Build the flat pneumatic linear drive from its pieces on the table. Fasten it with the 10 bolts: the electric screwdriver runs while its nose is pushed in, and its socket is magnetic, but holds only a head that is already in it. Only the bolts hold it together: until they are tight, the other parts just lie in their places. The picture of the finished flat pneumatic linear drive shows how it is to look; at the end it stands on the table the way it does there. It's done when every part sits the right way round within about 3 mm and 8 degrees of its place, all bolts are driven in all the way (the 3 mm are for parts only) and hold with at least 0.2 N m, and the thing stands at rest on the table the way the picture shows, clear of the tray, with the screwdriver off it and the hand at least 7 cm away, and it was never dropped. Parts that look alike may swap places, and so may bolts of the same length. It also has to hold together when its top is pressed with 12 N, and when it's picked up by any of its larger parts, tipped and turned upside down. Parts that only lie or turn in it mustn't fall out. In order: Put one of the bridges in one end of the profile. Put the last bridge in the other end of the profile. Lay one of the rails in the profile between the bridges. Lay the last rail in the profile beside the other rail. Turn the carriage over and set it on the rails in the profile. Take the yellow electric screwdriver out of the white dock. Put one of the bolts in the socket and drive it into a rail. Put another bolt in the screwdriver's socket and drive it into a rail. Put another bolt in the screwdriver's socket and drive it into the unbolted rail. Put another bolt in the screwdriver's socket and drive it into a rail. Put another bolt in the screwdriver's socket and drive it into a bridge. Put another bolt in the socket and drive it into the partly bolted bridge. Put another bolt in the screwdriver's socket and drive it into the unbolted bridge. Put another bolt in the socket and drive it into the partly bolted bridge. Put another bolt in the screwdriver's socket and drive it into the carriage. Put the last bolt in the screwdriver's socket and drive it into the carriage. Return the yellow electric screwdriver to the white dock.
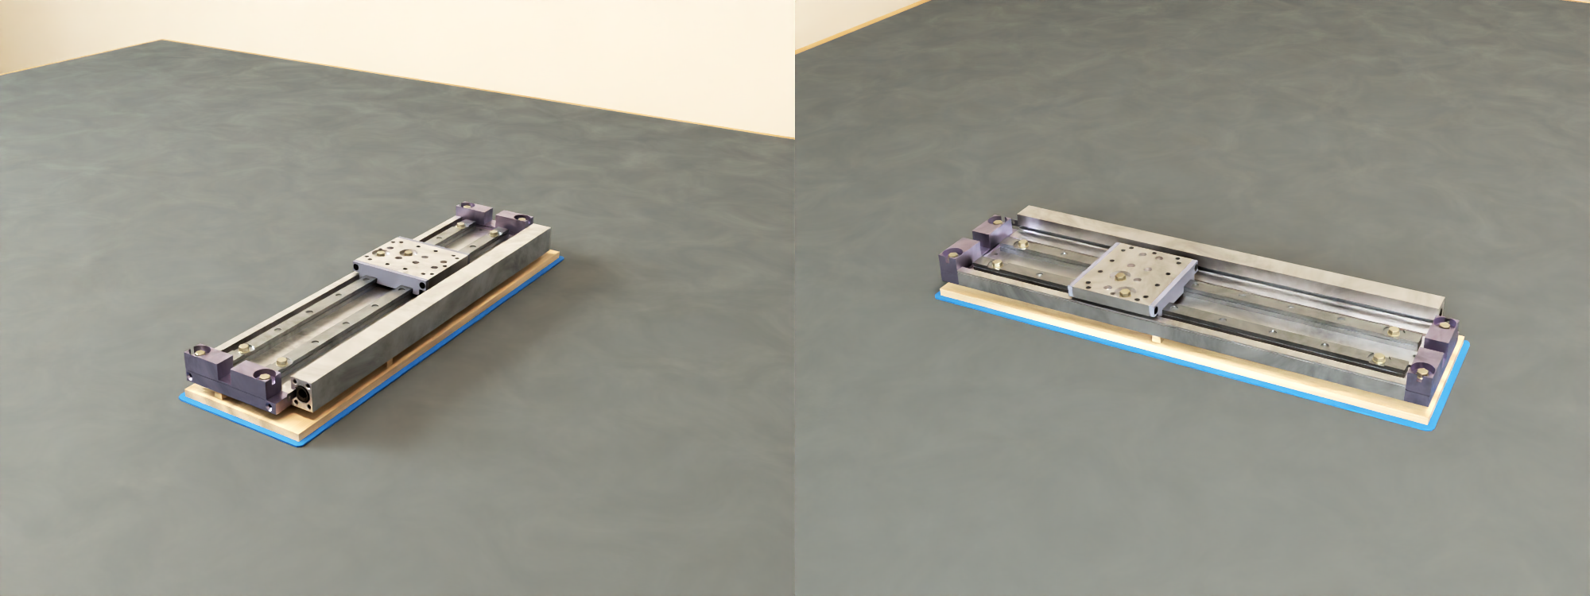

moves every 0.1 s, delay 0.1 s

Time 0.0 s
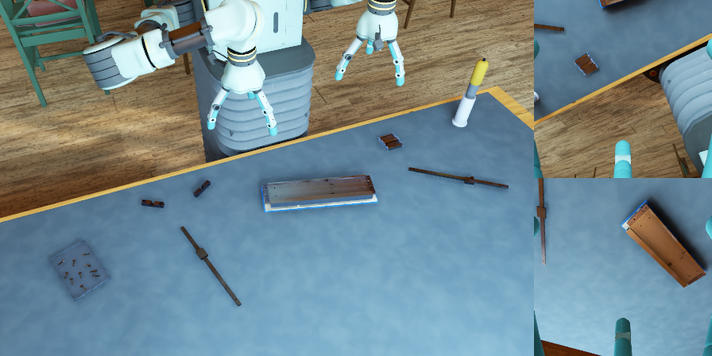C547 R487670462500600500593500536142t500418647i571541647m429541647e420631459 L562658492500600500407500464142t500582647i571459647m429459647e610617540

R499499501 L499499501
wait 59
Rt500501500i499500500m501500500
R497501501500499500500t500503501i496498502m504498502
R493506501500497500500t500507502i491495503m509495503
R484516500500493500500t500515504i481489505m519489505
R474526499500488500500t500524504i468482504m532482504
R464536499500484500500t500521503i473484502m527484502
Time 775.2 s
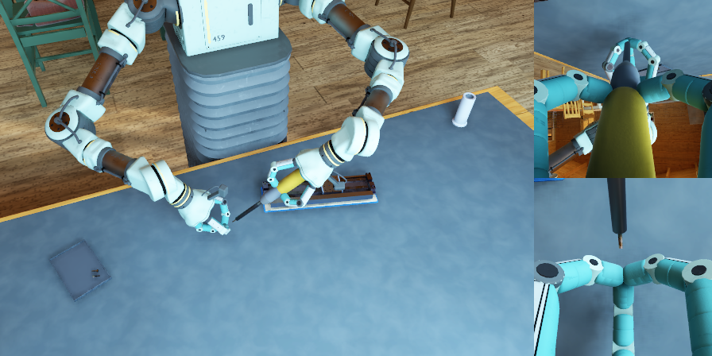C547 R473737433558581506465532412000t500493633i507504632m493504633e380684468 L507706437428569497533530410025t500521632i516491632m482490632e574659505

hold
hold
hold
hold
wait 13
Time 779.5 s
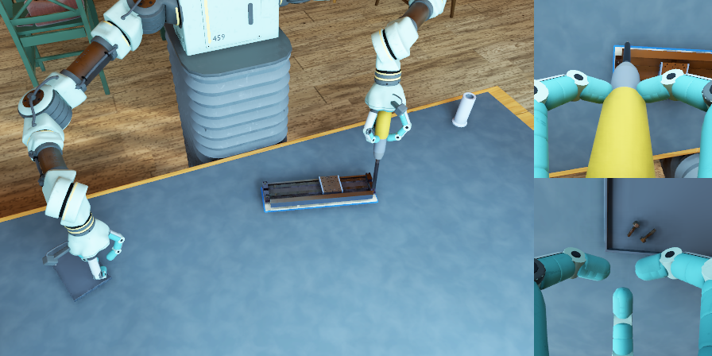C547 R401736403504600500481501598025t500479632i518510632m483510632e370670468 L573695469505596472421487440025t500521632i516491632m482490632e605627545

R491499497500511503500 Lt501485490
L501501502t501485490
L500498502500500500500t501485490
Lt501485489
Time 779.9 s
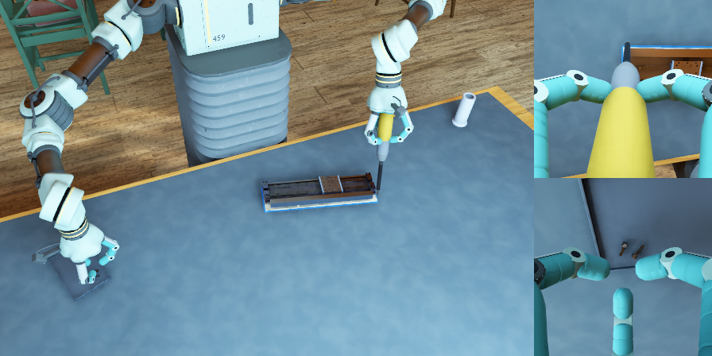C547 R398736402500600500494500600025t500479632i518510632m482510632e371670467 L574697469507596471419488443025t500521632i516491632m482490632e606628546

R500498501 Lt501485489
L500498501t501485490
Lt501485490
Lt501485490
Lt501485490
Lt501485489
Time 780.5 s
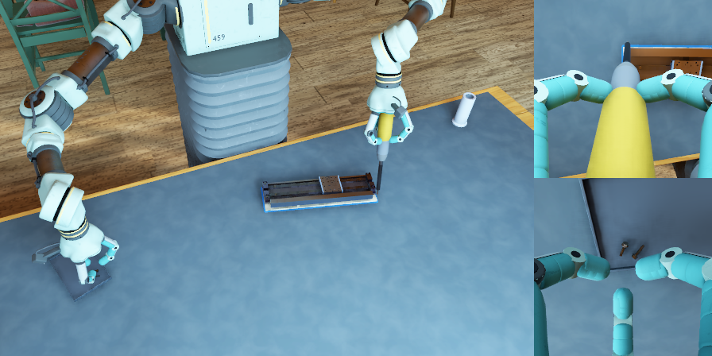C547 R398736402500600500494500600025t500479632i518510632m482510632e371670467 L574697469507596471419489443025t500521632i516491632m482490632e606628546

Lt501485489
Lt501485490
Lt501485490
Lt501485490
Lt501485490
Lt501485489
Lt501485489
Lt501485490
Lt501485490
Lt501485490
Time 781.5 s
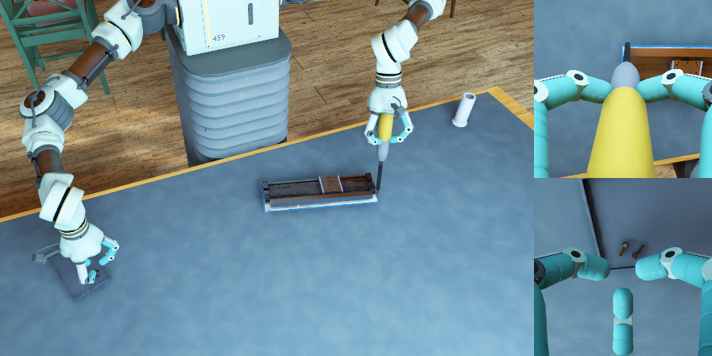C547 R398736402500600500494500600025t500479632i518510632m482510632e371670467 L574697469507596471419489443025t500521632i516491632m482490632e606628546

Lt501485489
Lt501485489
Lt501485490
Lt501485490
Lt501485490
Lt501485490
Lt501485489
Lt501485489
Lt501485490
Lt501485490
Lt501485490
Lt501485489
Lt501485489
Lt501485490
Lt501485490
L500498502t501485490
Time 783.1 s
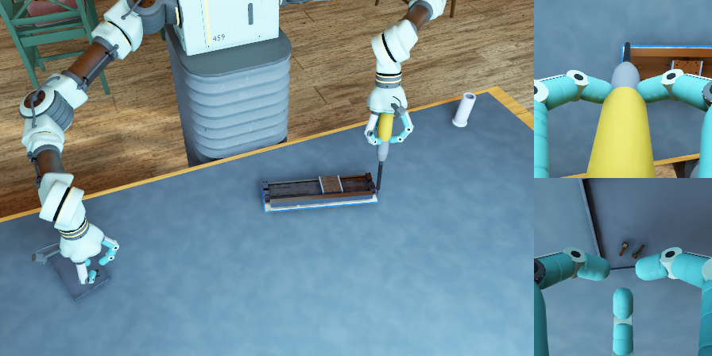C547 R398736402500600500494500600025t500479632i518510632m482510632e371670467 L574697469507596471419489443025t500521632i516491632m482490632e606628546

L499498507t501485489
L499499514t501485489i480513481
L498501522t501485490
L498504526t501485490
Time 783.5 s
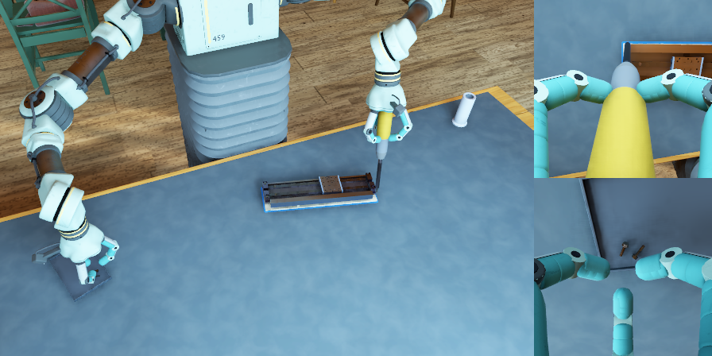C547 R398736402500600500494500600025t500479632i518510632m482510632e371670467 L574697472507596471419489443025t500521632i516491632m482490632e607628548

L497507522t501485490
L498508514t501485490
L499507506t501485490
L500504502t501485490
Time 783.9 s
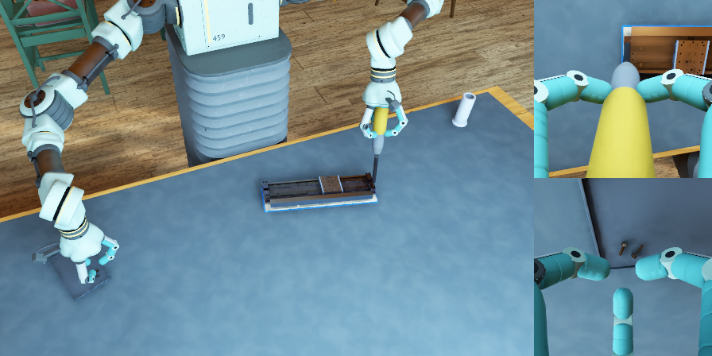C547 R398736402500600500494500600025t500479632i518510632m482510632e371670467 L573700479507596471419488443024t500521632i516491632m482490632e609630553

L500501501t501485490
Lt501485490
Lt501485490
Lt501485490
Lt501485490
hold
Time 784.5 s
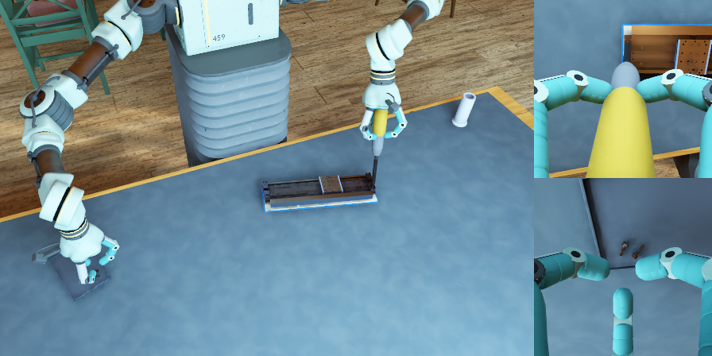C547 R398736402500600500494500600025t500479632i518510632m482510632e371670467 L573702479507596471419489443024t500521632i516491632m482490632e609631553

L500498501
L500499500
L501499500
L502499500i481514481
L503499501
Lm515508490
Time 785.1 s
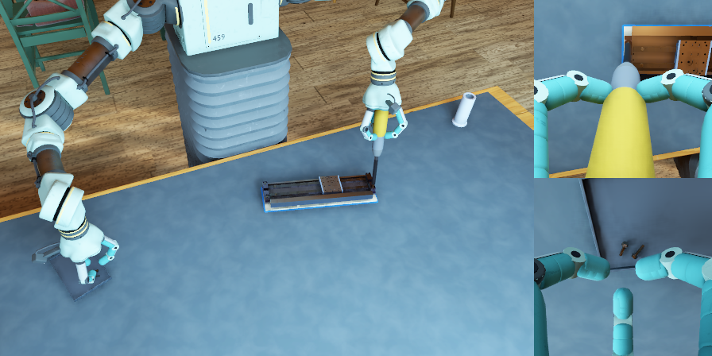C547 R398736402500600500494500600025t500479632i518510632m482510632e371670467 L574702478507596471419488443024t500521632i516491632m482490632e609631553

L500499502
L497499502499500499500t501485489
L495499502t501485489
Lt501485490
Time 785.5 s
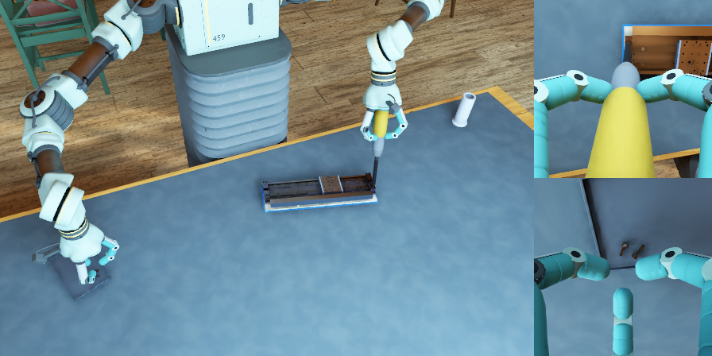C547 R398736402500600500494500600025t500479632i518510632m482510632e371670467 L573702479507595471419488443024t500521632i516491632m482490632e609631553

L498499502t501485490
L502499502t501485490
L504499503
L504499503
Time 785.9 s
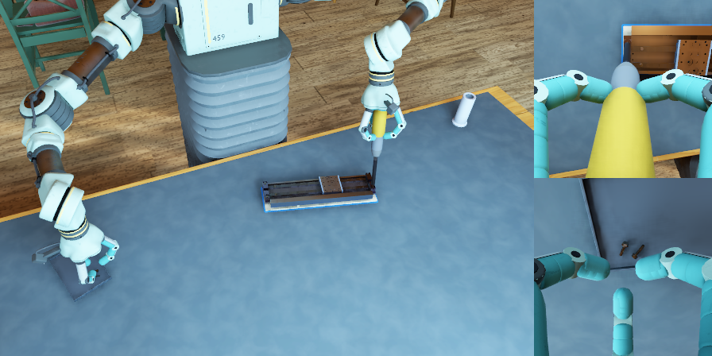C547 R398736402500600500494500600025t500479632i518510632m482510632e371670467 L573702479507595471419489443024t500521632i516491632m482489632e609631552

Lt501485490
L498499502
L495499502
hold
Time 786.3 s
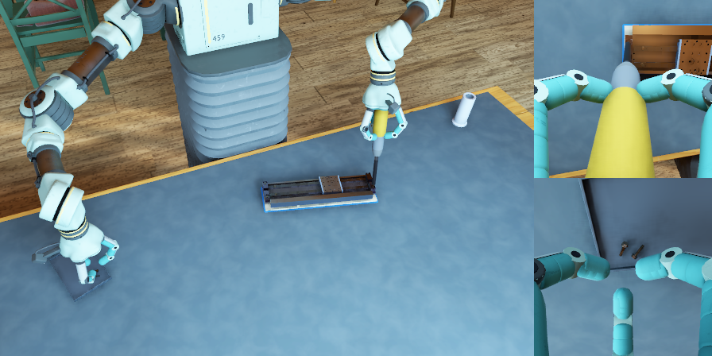C547 R398736402500600500494500600025t500479632i518510632m482510632e371670467 L573702479507595471419488443024t500521632i516491632m482489632e609632553

L498499502t501485490
L502499503t501486490i481513482m514509490
L503499503t501486490
L502498503t501485490i480513482
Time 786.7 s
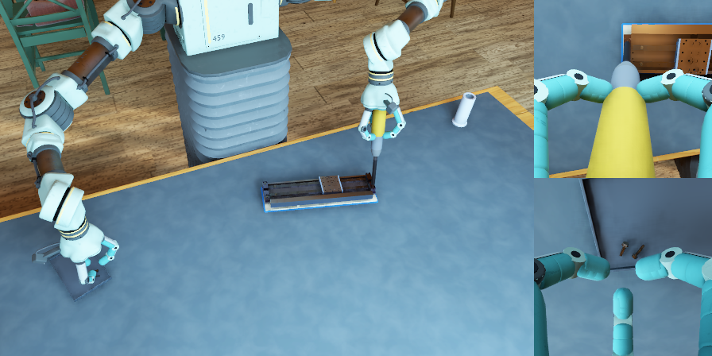C547 R398736402500600500494500600025t500479632i518510632m482510632e371670467 L573703480507595470419489443025t500521632i516491632m482489632e609632553

L501498501502500500500t501485490
L501497495505500501500t501485490
L501497489509500501500
L501497485511500501500t501485490
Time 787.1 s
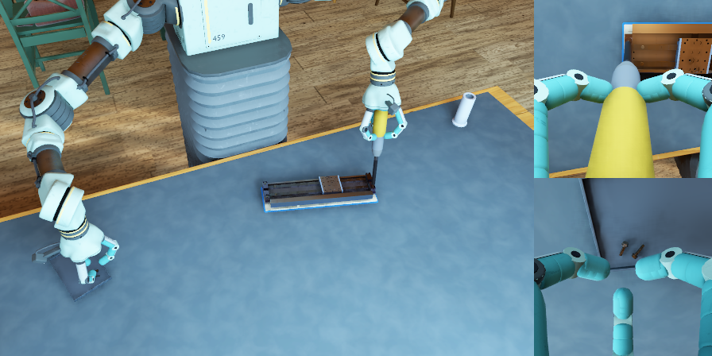C547 R398736402500600500494500600025t500479632i518510632m482510632e371670467 L573702479506596473419489443025t500521632i516491632m482490632e609631553

L501498484512500501500t501485490
L502499484512500501500t501485490
L502498484511500501500t501485490
L502497485511500501500t501485490
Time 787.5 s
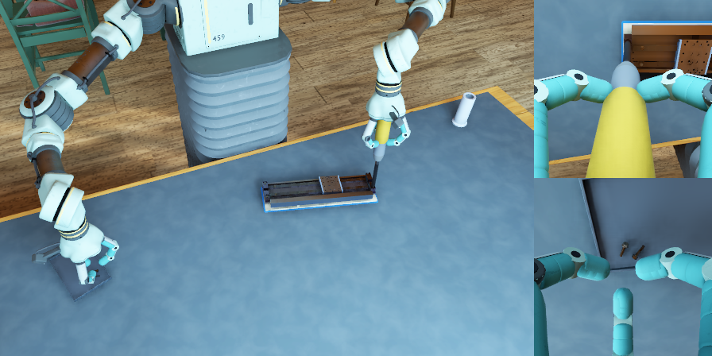C547 R398736401500600500494500600025t500479632i518510632m482510632e371670467 L574702473505599488419497442024t500521632i516491632m482490632e605629542

L501497487510500501500t501485490
L501498492t501485490
Lt501485490
Lt501485490
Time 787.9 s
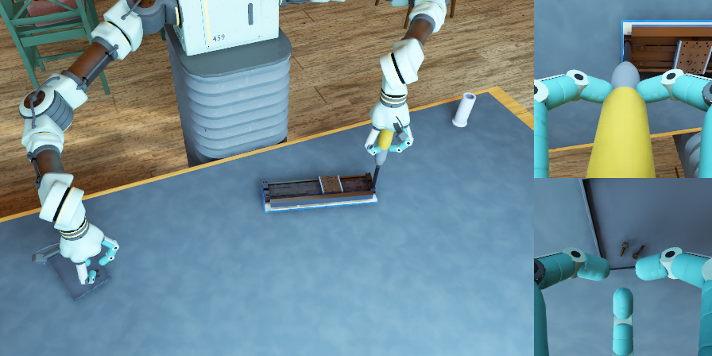C547 R398736402500600500494500600025t500479632i518510632m482510632e371670467 L574702468504600498419502442024t500521632i516491632m482490632e600627533

Lt501485490
L500498501t501485490
Lt501485490
Lt501485490
L500499501t501485490
L500501501t501486490
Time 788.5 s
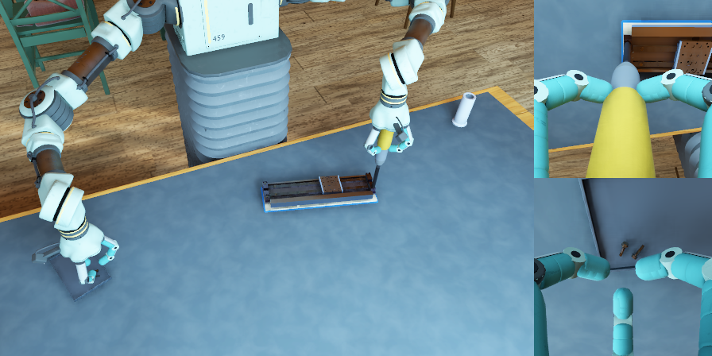C547 R398736402500600500494500600025t500479632i518510632m482510632e371670467 L574702468504600498419502442024t500521632i516491632m482490632e600627533

L500503501t501486490
L500504502t501486490
Lt501486490m514509490
L501504502t501486490
L501504501t501486490i480513482
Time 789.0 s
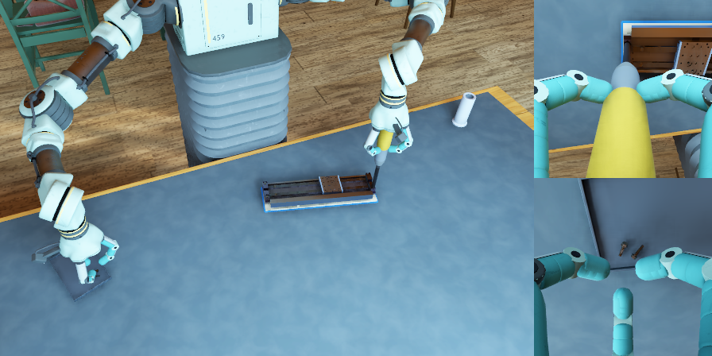C547 R398736402500600500494500600025t500479632i518510632m482510632e371670467 L574703468504600498419502441024t500521632i516491632m482490632e600628533

Lt501486490
L500504502t501486490m515509490
L500505502t501486490
Lt501486490
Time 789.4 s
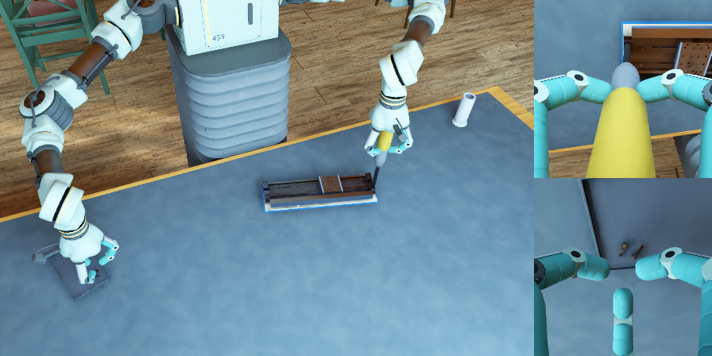C547 R398736402500600500494500600025t500479632i518510632m482510632e371670467 L574703468504600498419502441024t500521632i516491632m482490632e600628533

L501504502t501486490
Lt501486490
Lt501486490
Lt501486490
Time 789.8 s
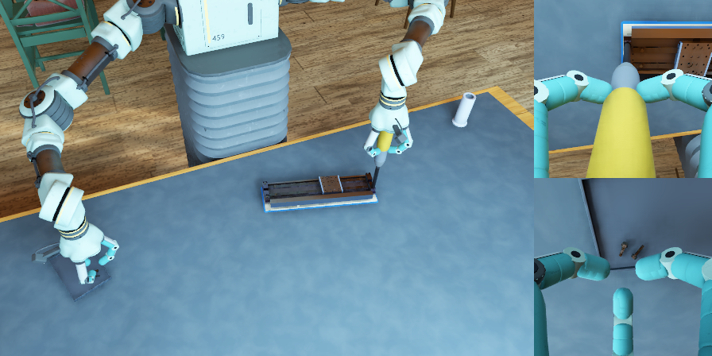C547 R398736402500600500494500600025t500479632i518510632m482510632e371670467 L574703468504600498419502441024t500521631i516491632m482490632e600628533

Lt501486490
Lt501486490e500508497
R501501501t500501500i499500500 L501504502t501486490
R501505501500499500500 L501505502t501486490
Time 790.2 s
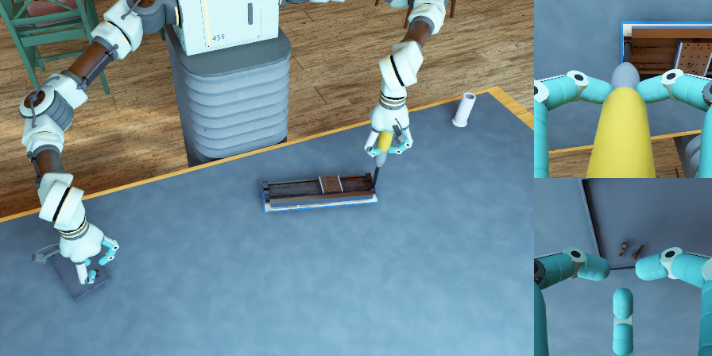C547 R398736402500600500494500600025t500479632i518510632m482510632e371670467 L574703468504600498419502441024t500521631i516491632m482490632e600628533

R501512502m501499500 Lt501486490
R501518502t500504498i495497497m505497497 Lt501486490
R501519501500499500500t500507496i491495494m509494494 Lt501486490
R501516501t500508496i490494494m510494494 Lt501486490
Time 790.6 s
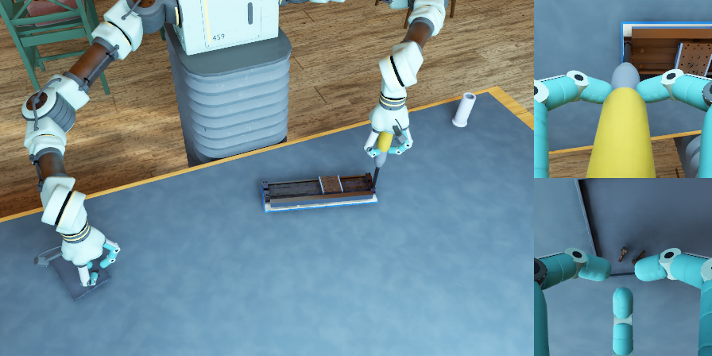C547 R398740402500600500493500600022t500481632i516509632m484509632e372672467 L574704468504600498419502442024t500521631i516491632m482490632e600629533

R500511501i494496497m507496497 L501505502t501486490
R501508501t500495503i506503505m494504505 Lt501486490
R501504500i508505506m492505506 Lt501486490
Rt500495503 Lt501486490i481513482
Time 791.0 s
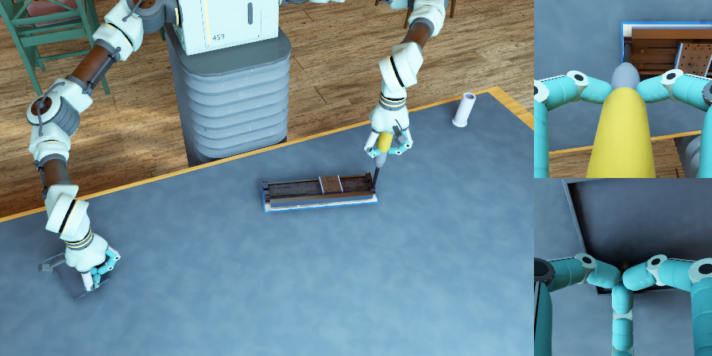C547 R398746402500600500492500600006t500487629i509505628m491505628e374674467 L574704468504600498419502442024t500521631i516491632m482490632e600630533

Rt500497503m493504505 Lt501486490
Rm493504505 L500505502t501486490
Rt500504502i497498501m500500504 Lt501486490
R502502502500500501500 L500505502t501486490
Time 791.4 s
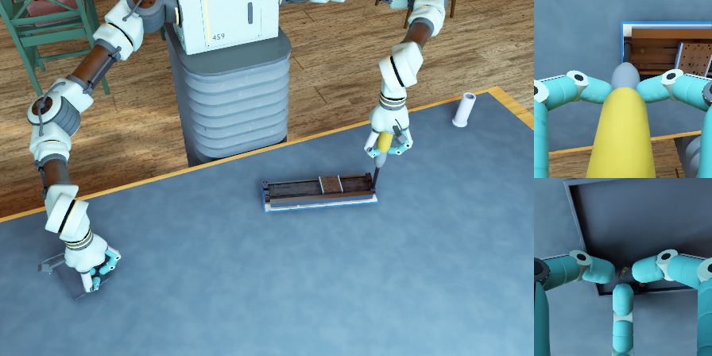C547 R397745401501600500493500600015t500484632i515509632m488507629e374674467 L574704468504600498419502442024t500521631i516491632m482490632e600630533

Rt500505500i496498500m501499502 Lt501486490
Rt500505500i495497500m501498502 Lt501486490
Rt500505500m501498503 L500505501t501486490m515509489
R499502501t500505500i496498500m501499503 Lt501486490
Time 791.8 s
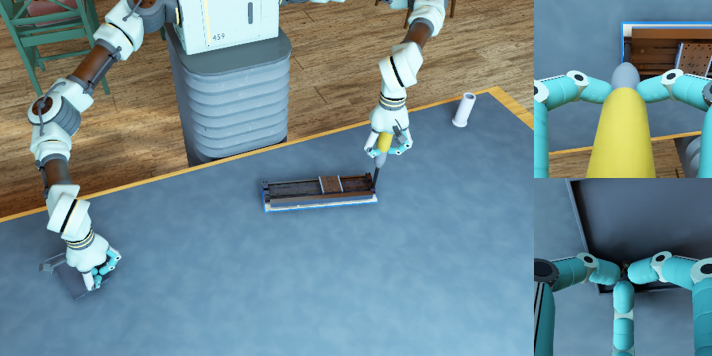C547 R398745402500600499493501600006t500489633i511506632m492506630e374674467 L574704468504600498419502442024t500521631i516491632m482490632e600630533

Rt500505500i496498500m501499502 Lt501486490
R499500501i496497500m502498502 Lt501486490
R499498502t500500499i500499500 L501505502t501486490
R499494502i501500499m503497501 Lt501486490
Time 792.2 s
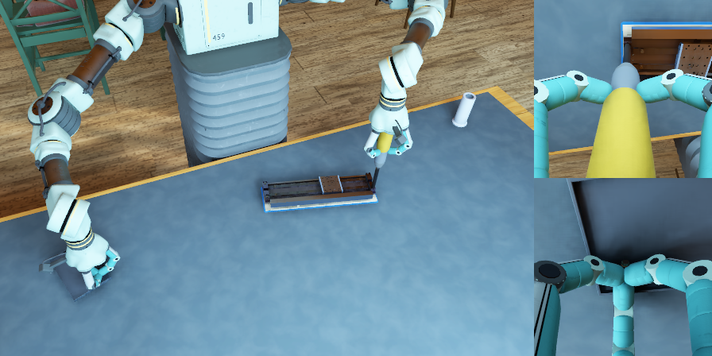C547 R398745401500600499492501600000t500493634i507505633m493505632e374674467 L574704468504600498419502441024t500521631i516491632m482490631e600630532

R500488502t500506496i494496495m503498497 Lt501486490
R501481501m504498496 Lt501486490
R501480502 Lt501486490
R500483502t500505497m503497497 Lt501486490
